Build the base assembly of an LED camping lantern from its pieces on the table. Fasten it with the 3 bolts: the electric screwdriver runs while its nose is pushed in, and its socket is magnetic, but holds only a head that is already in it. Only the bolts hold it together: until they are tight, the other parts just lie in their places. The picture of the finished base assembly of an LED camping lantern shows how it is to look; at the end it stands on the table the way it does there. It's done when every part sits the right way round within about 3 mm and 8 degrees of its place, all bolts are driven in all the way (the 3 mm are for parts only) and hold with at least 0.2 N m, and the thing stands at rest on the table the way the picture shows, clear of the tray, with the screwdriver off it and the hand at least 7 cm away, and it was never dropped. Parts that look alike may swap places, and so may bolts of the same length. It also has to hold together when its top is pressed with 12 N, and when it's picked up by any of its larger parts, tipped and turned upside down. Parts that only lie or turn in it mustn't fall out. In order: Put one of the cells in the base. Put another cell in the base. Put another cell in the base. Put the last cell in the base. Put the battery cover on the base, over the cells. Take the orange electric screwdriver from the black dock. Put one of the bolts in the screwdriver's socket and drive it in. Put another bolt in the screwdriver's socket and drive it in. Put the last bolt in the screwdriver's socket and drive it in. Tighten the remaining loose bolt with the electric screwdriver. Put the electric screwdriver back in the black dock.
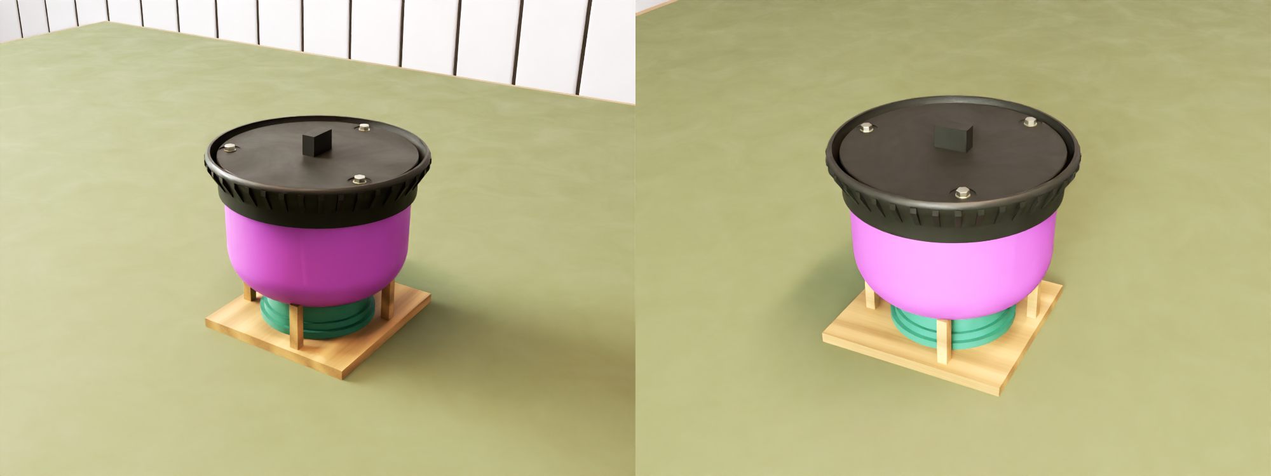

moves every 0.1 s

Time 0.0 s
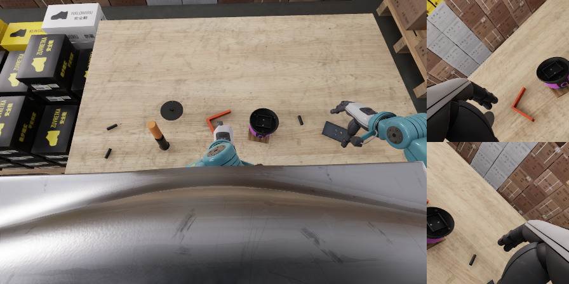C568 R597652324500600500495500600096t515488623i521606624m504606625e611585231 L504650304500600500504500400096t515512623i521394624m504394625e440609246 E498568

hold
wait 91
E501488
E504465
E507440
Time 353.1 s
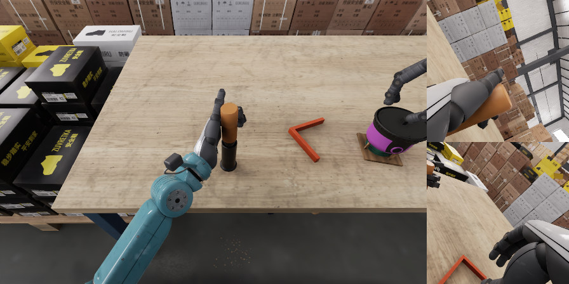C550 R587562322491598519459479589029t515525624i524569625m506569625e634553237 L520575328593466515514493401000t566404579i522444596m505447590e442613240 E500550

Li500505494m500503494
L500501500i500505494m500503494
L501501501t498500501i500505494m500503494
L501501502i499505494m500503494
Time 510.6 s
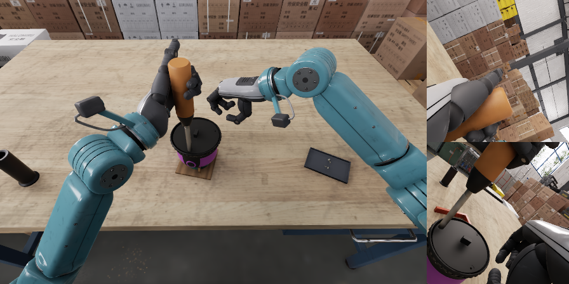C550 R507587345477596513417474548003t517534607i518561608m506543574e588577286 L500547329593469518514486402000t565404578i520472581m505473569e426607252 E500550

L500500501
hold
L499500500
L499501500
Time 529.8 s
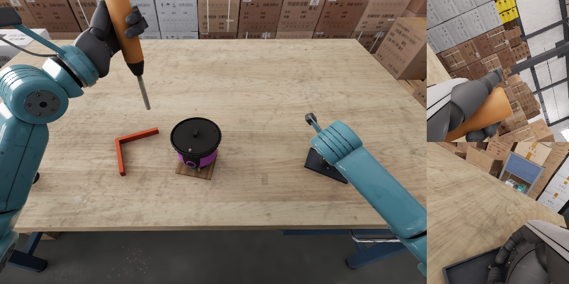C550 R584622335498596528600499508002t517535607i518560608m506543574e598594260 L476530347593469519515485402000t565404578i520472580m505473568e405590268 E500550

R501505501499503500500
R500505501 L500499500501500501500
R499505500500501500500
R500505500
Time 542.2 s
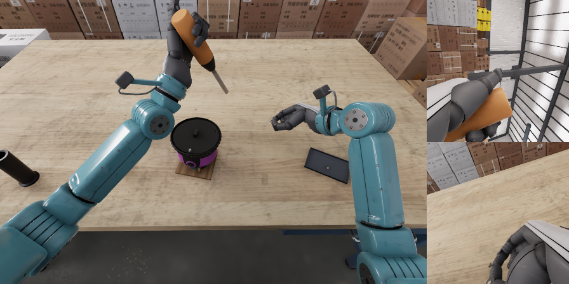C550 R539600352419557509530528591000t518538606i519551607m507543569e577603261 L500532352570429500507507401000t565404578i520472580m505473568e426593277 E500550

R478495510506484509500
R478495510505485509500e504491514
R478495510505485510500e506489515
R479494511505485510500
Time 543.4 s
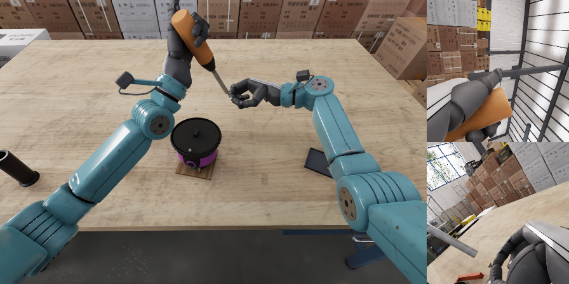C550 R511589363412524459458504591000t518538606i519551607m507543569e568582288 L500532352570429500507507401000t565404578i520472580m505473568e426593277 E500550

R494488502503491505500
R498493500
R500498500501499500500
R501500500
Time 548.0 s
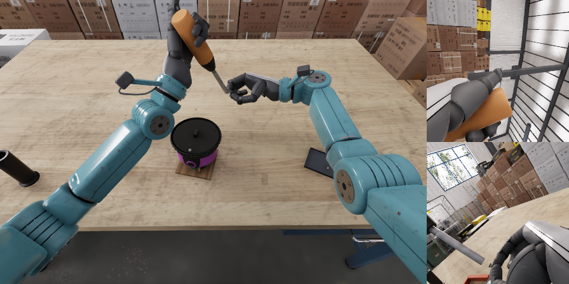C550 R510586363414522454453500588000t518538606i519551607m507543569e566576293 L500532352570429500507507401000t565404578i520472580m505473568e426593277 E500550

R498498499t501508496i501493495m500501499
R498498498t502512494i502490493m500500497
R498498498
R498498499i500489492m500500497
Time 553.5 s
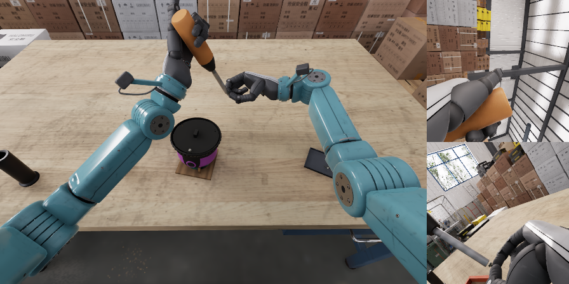C550 R509585362414522454453500588000t518539607i519551608m507545563e566577292 L500532352570429500507507401000t565404578i520472580m505473568e426593277 E500550

hold
hold
Rt502513491
hold
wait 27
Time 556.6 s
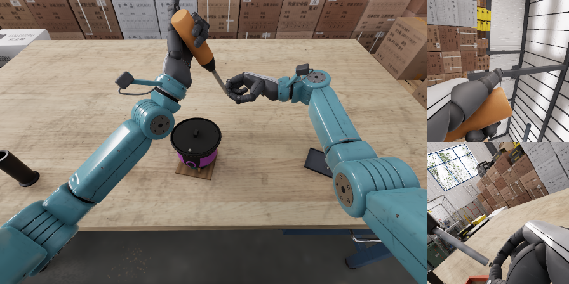C550 R509585362414522454453500588000t518539607i520551608m507545563e566577292 L500532352570429500507507401000t565404578i520472580m505473568e426593277 E500550

Rt501513491
hold
hold
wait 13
R499499500
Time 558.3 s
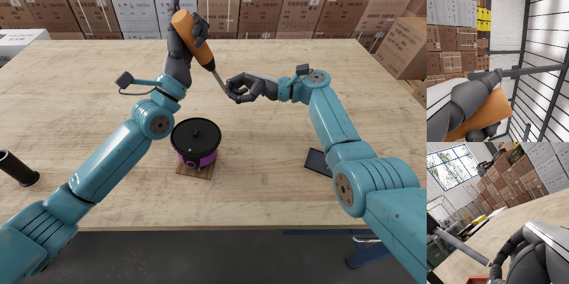C550 R509585362414522454453500588000t518539606i519551608m507545563e566577292 L500532352570429500507507401000t565404578i520472580m505473568e426593277 E500550

R498498500
R498497499
R499497499
R499497499
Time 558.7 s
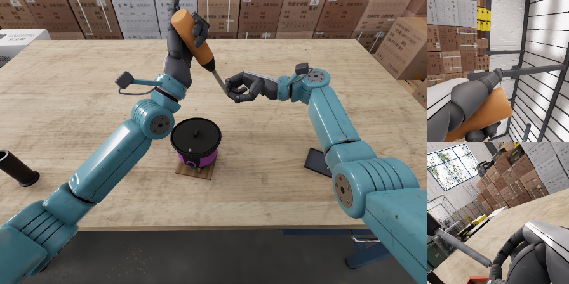C550 R509585362414522454453500588000t518539606i519551608m507545563e566577292 L500532352570429500507507401000t565404578i520472580m505473568e426593277 E500550

R498496499
R498496499
R498495499
R498495499t503513491
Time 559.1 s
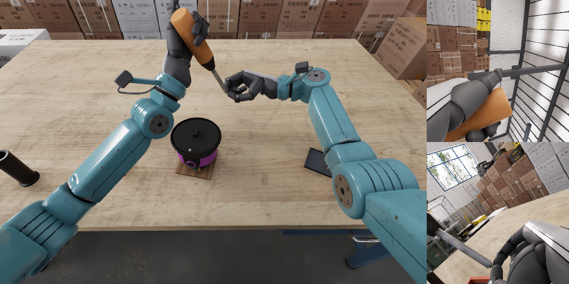C550 R508584362414522454453500588000t517539606i519551608m507545563e566577291 L500531352571429500507507401000t565404578i520472580m505473568e426593277 E500550

R498495499
hold
R498496499
R498496499501500499500
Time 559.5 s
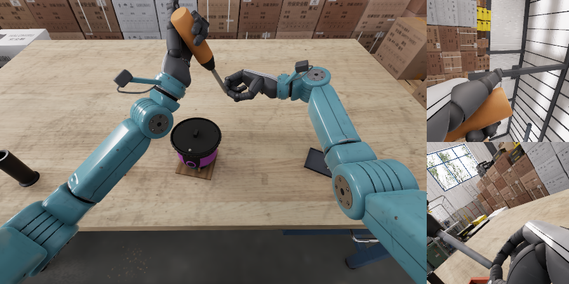C550 R508583362414522454453500588000t517539606i519551608m507545563e566578291 L500531352571429500507507401000t565404578i520472580m505473568e426593277 E500550

R499496499502500497500
R499496500503500496500
R499496500503500496500
R499496500502499497500
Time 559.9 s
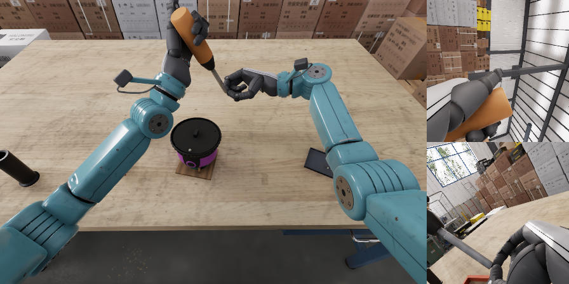C550 R508583362415527455453500588000t517539606i519551608m507545563e566578291 L500531352571429500507507401000t565404578i520472580m505473568e426593277 E500550

R499496499502499497500
hold
hold
R499499500500500501500i502490494
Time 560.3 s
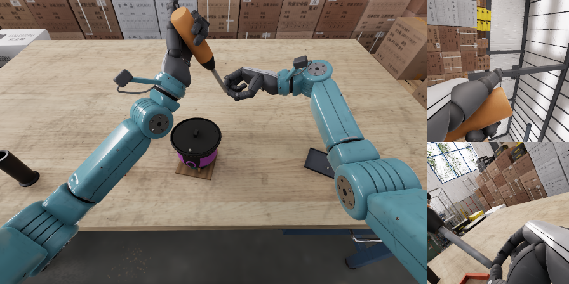C550 R508583362416531455453500588000t518539606i519551608m507545563e567577291 L500531352571429500507507401000t565404578i520472580m505473568e426593277 E500550

R500500501499500502500
R500501501499500503500
R500501500498500504500
R500502500498500504500
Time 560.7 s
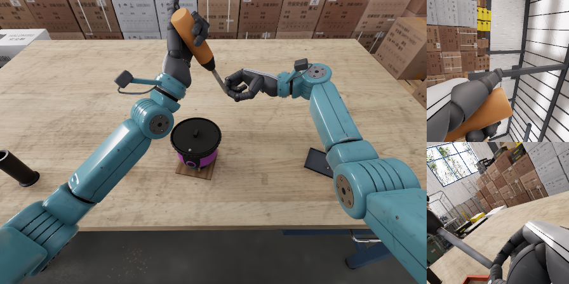C550 R508584362415526454453500588000t517539606i519551608m507545563e566577292 L500531352571429500507507401000t565404578i520472580m505473568e426593277 E500550

R500502500498500504500
hold
hold
hold
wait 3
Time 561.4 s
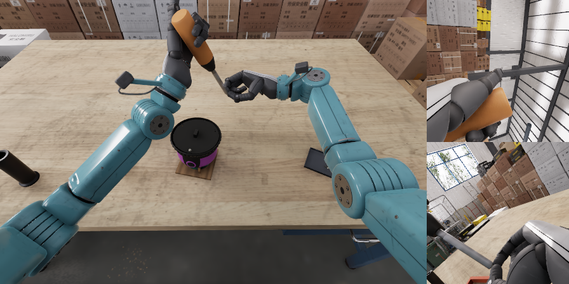C550 R508584362414523454453500588000t517539606i519551608m507545563e565577292 L500532352571429500507507401000t565404578i520472580m505473568e426593277 E500550

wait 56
Rt502510494i502492495
R501501500t501503498i501497498
Rt500499500i500501500
R501501500t500499500
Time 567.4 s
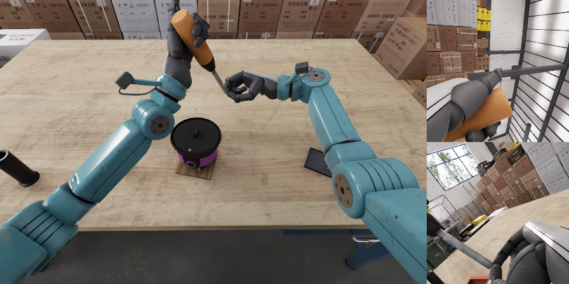C550 R508584362414523454453500588000t518539606i519551608m507545563e566577292 L500532352570429500507507401000t565403578i520472580m505473568e426593277 E500550

Rt499498500i499502500
Rt500497500i500503500
Rt500494500i499508500m500500502
Ri499508500m500499505
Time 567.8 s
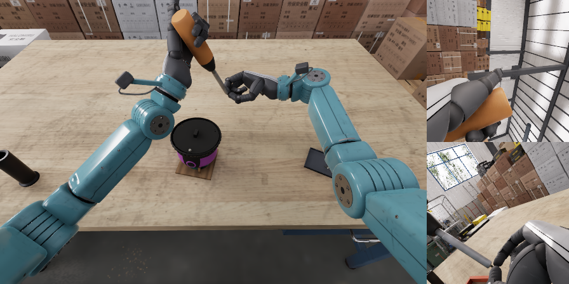C550 R509584362414523454453500588000t518535606i519555608m507545563e566577292 L500532352570429500507507401000t565403578i520472580m505473568e426593277 E500550

Rt500498500m500500506
Rm500500506
Rm500500506
R500500500m500500502
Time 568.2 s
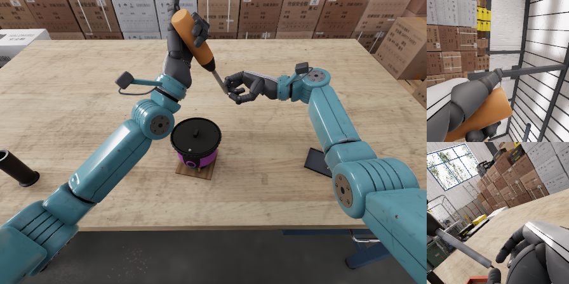C550 R509584362414523454453500588004t518533606i518561608m507544571e566577292 L500532352570429500507507401000t565403578i520472580m505473568e426593277 E500550

R500501500m500500502
R501502501m500500502
R502504501
R505506503
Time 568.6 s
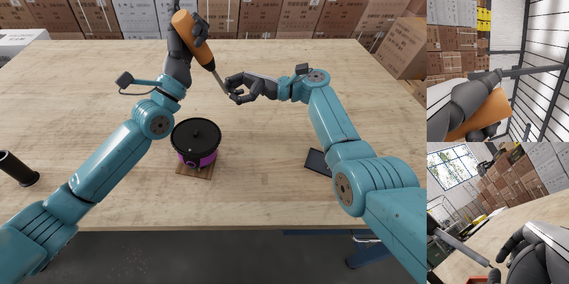C550 R509585362414523454453500588004t518533606i518561608m507544573e566577292 L500532352570429500507507401000t565403578i520472580m505473568e426593277 E500550

R509508505m500499501
R514507507
R517505508 L501498499
R511502504504500496500 L504496496498499503500
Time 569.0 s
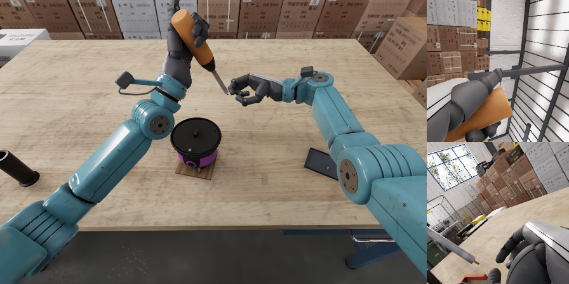C550 R514588365414522454453500588004t518533606i518561608m507543574e567570295 L500532352570429500507507401000t565403578i520472580m505473568e426593277 E500550

R503499498509500492500 L507494492496499507500
R499498493512499489500 L510495489494499511500
R498497492513499488500e512518489 L513498489493498513500
R497497493514499487500 L515503491492498514500
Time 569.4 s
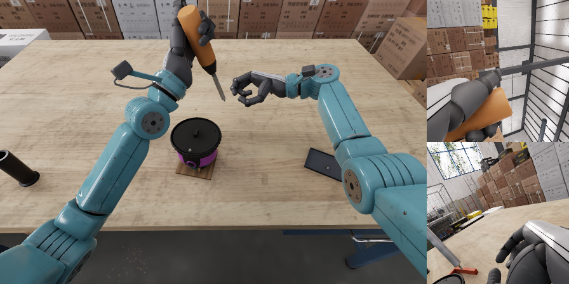C550 R515588364419541458452493587004t518533606i518561608m507543574e570576292 L504531348579439506508500400000t565403578i520472580m505473568e436600270 E500550

R497497492514498488500 L515505492492498514500
R497497492514498488500 L515508493492498514500e522504491
R498497492514498488500 L515511494492497514500e511501496
R497497493514497488500 L513513496494498512500e501500500
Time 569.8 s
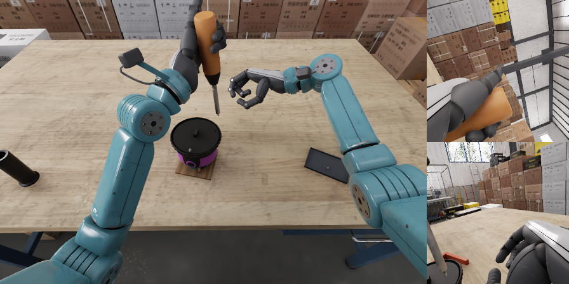C550 R514588361430563467447485584004t518533606i518561608m507543574e574580289 L511535346589458516513490401000t565403578i520472580m505473568e446602265 E500550

R497498493513497489500 L510513497495499509500e495500502
R497498492513497489500 L505513499497499506500e491500501
R497498491513496489500 L503510499
R498497492514495489500 L501506499
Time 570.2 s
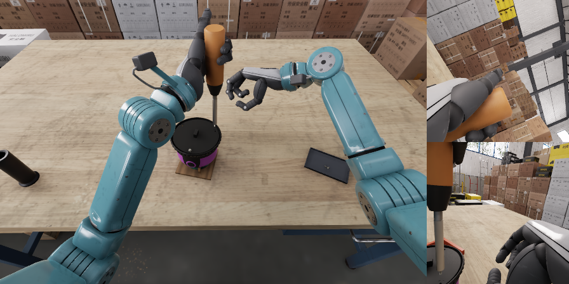C550 R513587358443579478440478577004t518533606i518561608m507543574e576581287 L514541345592466519515487402000t565403578i520472580m505474568e444602265 E500550

R497498492514495489500 Le495500501
R497498492514495489500
R497499491513494489500
R497499491513494489500
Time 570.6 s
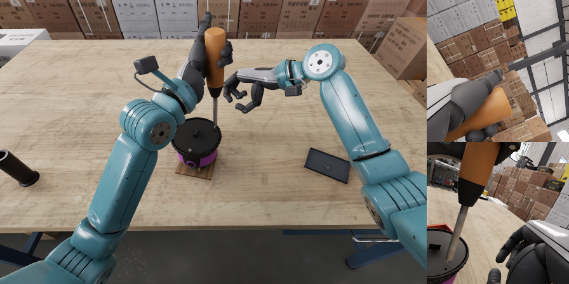C550 R513587355458590492431474567004t518533606i518561608m507543574e579582286 L514542345592466519515487402000t565403578i520472580m505474568e443602265 E500550

R497499491513493489500
R496499491513492490500
R496499491512492490500
R497499492511494492500
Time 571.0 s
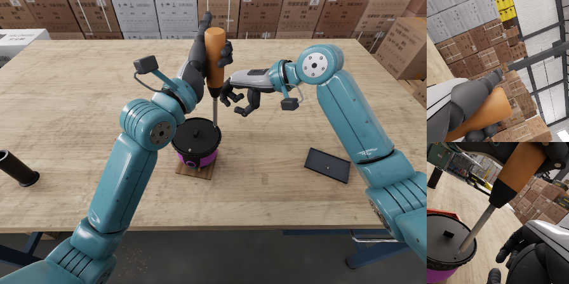C550 R512587352472596506420474555004t518533606i518561608m507543574e581581286 L514542345592466519515487402000t565403578i520472580m505474568e443602265 E500550

R498499494508495494500
R499500497504497497500
L500499500499500501500
hold
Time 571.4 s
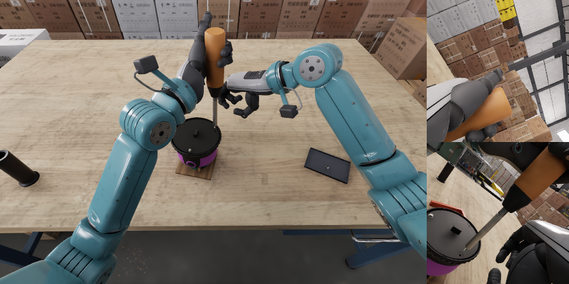C550 R511587351477597512417474549004t518533606i518561608m507543574e581581285 L514542345592466519515487402000t565403578i520472580m505474568e443602265 E500550

R500500499500500500500
hold
R500500500
hold
hold
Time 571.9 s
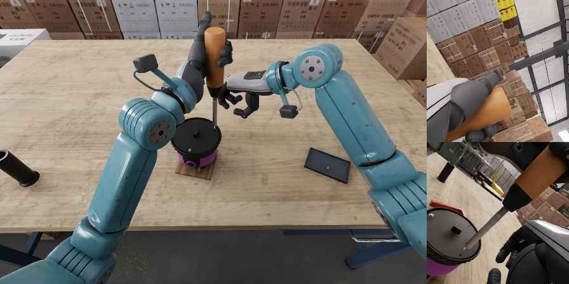C550 R511587350477597512416474549004t518533606i518561608m507543574e581581285 L514541345592467519515486402000t565403578i520472580m505474568e443602265 E500550

hold
hold
hold
hold
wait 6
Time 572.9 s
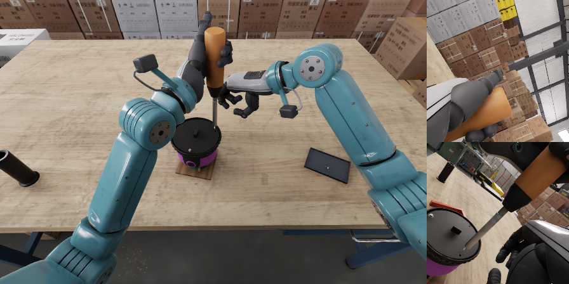C550 R511587350477597512417474549004t518533606i518561608m507543574e581581285 L514541345592467519515486402000t565403578i520472580m505474568e443602265 E500550

hold
hold
hold
hold
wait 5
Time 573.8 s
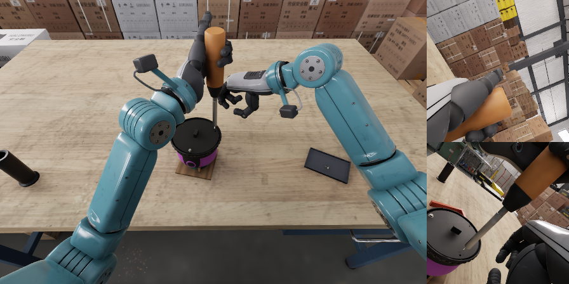C550 R511587350477597512417474549004t518533606i518561608m507543574e581581285 L514541345592467519515486402000t565403578i520472580m505474568e443602265 E500550

hold
hold
hold
hold
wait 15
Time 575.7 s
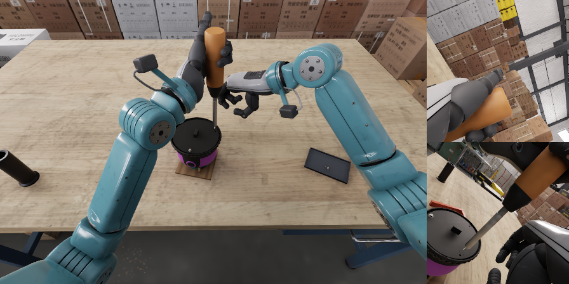C550 R511587350477597512417474549004t518533606i518561608m507543574e581581285 L514541345592467519515486402000t565403578i520472580m505474568e443602265 E500550

L501502500
L501507501e494501499
L501508501
L500505501
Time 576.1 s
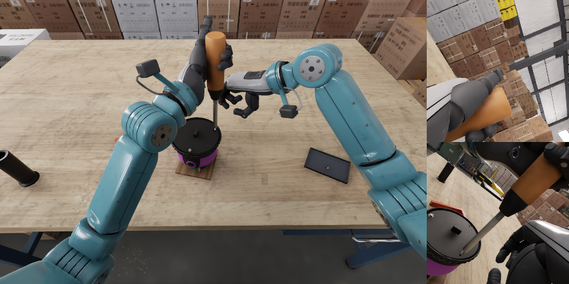C550 R511587351477597512417474549004t518533606i518561608m507543574e581581285 L514544345592466519515486402000t565403578i520472580m505474568e442603265 E500550

hold
hold
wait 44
L500500499
hold
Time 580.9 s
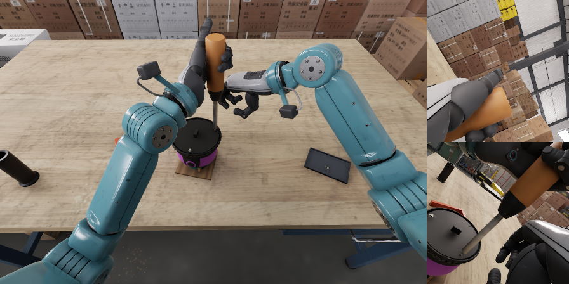C550 R511587350477597512417474549004t518533606i518561608m507543574e581581285 L514544345592466519515486402000t565403578i520472580m505474568e442603265 E500550

L500501500
hold
hold
L500500500
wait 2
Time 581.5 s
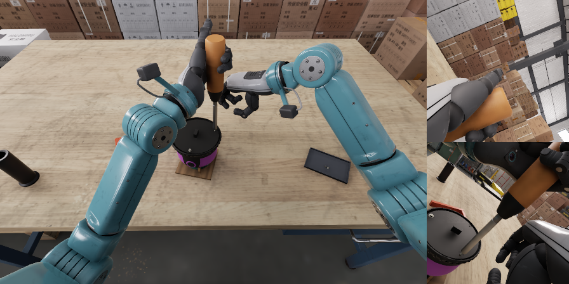C550 R511587351477597512417474549004t518533606i518561608m507543574e581581285 L514545345592467519515487402000t565403578i520472580m505474568e441603265 E500550

L500501500
hold
hold
hold
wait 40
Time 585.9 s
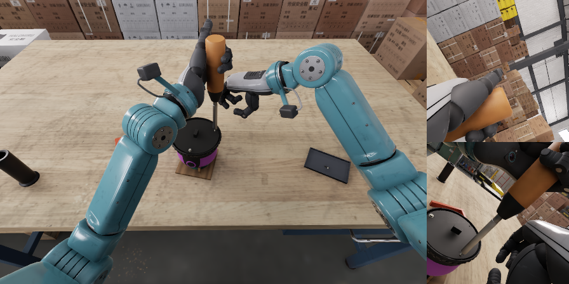C550 R511587351477597512417474549004t518533606i518561608m507543574e581581285 L514545345593467519515486402000t565404578i520472580m505473568e441603265 E500550

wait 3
L500499500
L501498499
hold
L500497499
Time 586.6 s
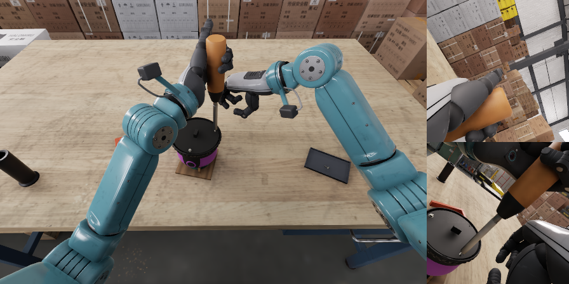C550 R511587350477597512417474549004t518533606i518561608m507543574e581581285 L514545345592467519515486402000t565403578i520472580m505474568e442603264 E500550

L500498500
hold
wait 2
L500500499
hold
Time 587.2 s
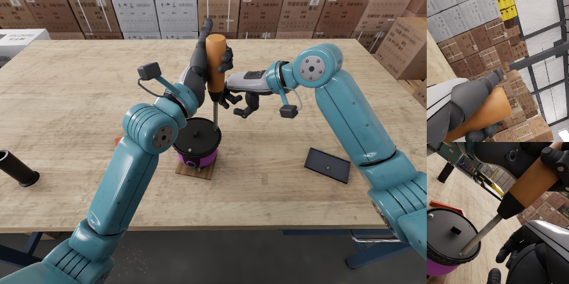C550 R511587351477597512417474549004t518533606i518561608m507543574e581581285 L514545345592467519515486402000t565403578i520472580m505474568e442603264 E500550

L500500500
L500500500
hold
hold
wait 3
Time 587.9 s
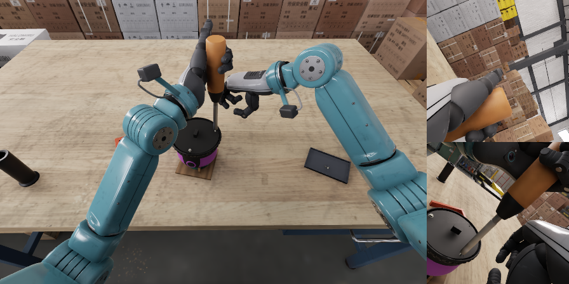C550 R511587350477597512417474549004t518533606i518561608m507543574e581581285 L514545345592467519515487402000t565403578i520472580m505474568e442603264 E500550

hold
hold
hold
hold
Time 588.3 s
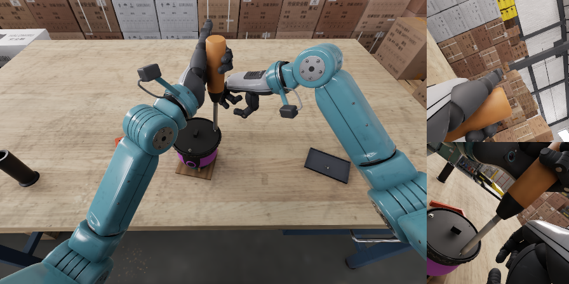C550 R511587350477597512417474549004t518533606i518561608m507543574e581581285 L514545345592467519515486402000t565403578i520472580m505474568e442603264 E500550

hold
hold
hold
hold
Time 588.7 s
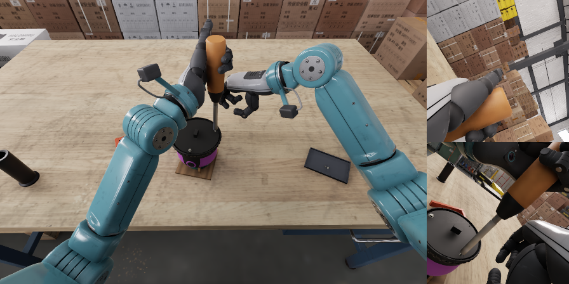C550 R511587350477597512417474549004t518533606i518561608m507543574e581581285 L514545345592467519515486402000t565403578i520472580m505474568e442603264 E500550

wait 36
L500500500
hold
hold
hold
L500500500
hold
hold
L501500500
hold
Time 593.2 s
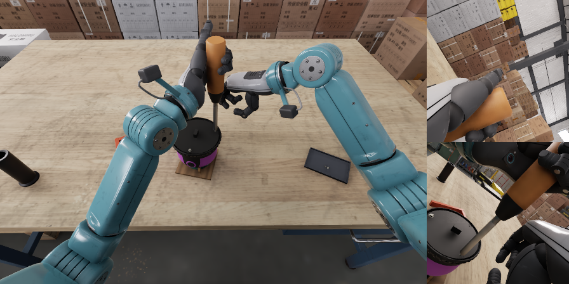C550 R511587350477597512417474549004t518533606i518561608m507543574e581581285 L514545345592467519515486402000t565403578i520472580m505474568e441603264 E500550

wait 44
L499499500
hold
hold
L500500500
hold
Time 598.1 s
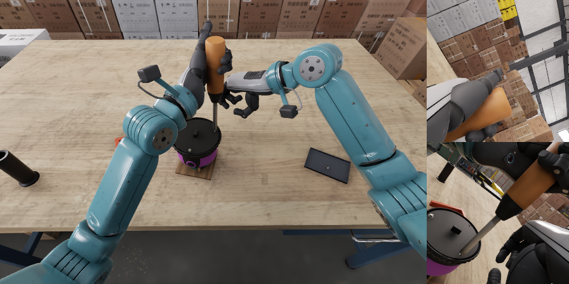C550 R511587350477597512417474549004t518533606i518561608m507543574e581581285 L514545345592466519515487402000t565403578i520472580m505474568e441603264 E500550

L500501500
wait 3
L500500500
hold
hold
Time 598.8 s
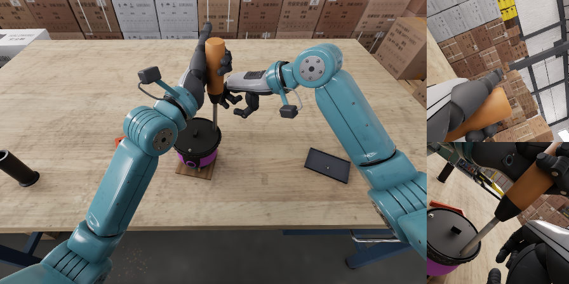C550 R511587350477597512417474549004t518533606i518561608m507543574e581581285 L514546345592466519515487402000t565403578i520472580m505474568e441603264 E500550

hold
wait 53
L500501500
L500503499
L501506499
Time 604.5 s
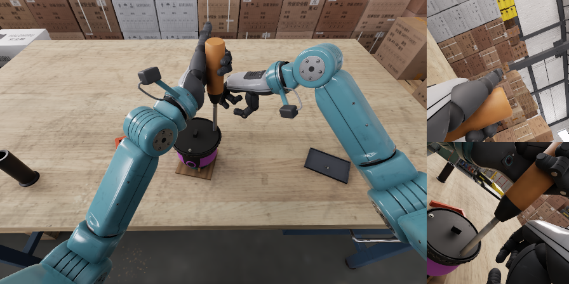C550 R511587350477597512417474549004t518533606i518561608m507543574e581581285 L514546345592466519515487402000t565404578i520472580m505474568e441603264 E500550

L501509500
L500509501
L500508501
hold
